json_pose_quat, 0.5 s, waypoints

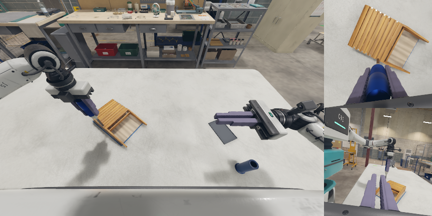R 340 -192 304, 0 100 0, 100 0 0, 10. L 439 331 200, 0 0 -100, -1 -100 0, 37. Base. Head 0 52. Camera 145 0 611, 62 0 -79, 0 -100 0
{"right": {"position": [0.340, -0.192, 0.304], "rotation": [0.500, -0.502, -0.500, -0.499], "gripper": 0.010}, "left": {"position": [0.439, 0.331, 0.200], "rotation": [0.001, -1.000, 0.003, -0.002], "gripper": 0.037}, "base": [0.000, 0.000, 0.000], "head": [0.001, 0.907]}

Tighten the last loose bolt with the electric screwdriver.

{"right": {"position": [0.339, -0.192, 0.304], "rotation": [0.499, -0.503, -0.499, -0.499]}, "left": {"gripper": 0.000}, "head": [0.003, 0.909]}
